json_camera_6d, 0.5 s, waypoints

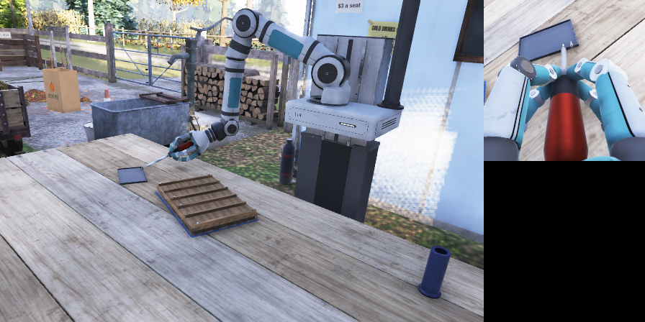R -274 -32 1405, -87 45 -19, 20 68 70, 19, tips 0 -19 145, 17 -6 145, 10 14 145, -10 13 145, -16 -6 146. Base. Camera 1293, 5 -94 -34
{"arm": {"position": [-0.274, -0.032, 1.405], "rotation": [-0.444, -0.577, 0.685, 0.198, 0.683, 0.703], "gripper": 0.019, "thumb": [0.000, -0.019, 0.145], "index": [0.017, -0.006, 0.145], "middle": [0.010, 0.014, 0.145], "ring": [-0.010, 0.013, 0.145], "little": [-0.016, -0.006, 0.146]}, "base": [0.000, 0.000, 0.000]}

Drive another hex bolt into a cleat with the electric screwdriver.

{"arm": {"position": [-0.276, -0.032, 1.403], "rotation": [-0.444, -0.577, 0.685, 0.198, 0.682, 0.704], "gripper": 0.005, "thumb": [0.001, 0.005, 0.129], "index": [-0.014, 0.002, 0.122], "middle": [-0.004, -0.007, 0.129], "ring": [0.006, -0.013, 0.123], "little": [0.013, -0.001, 0.125]}, "base": [0.000, 0.000, 0.000]}
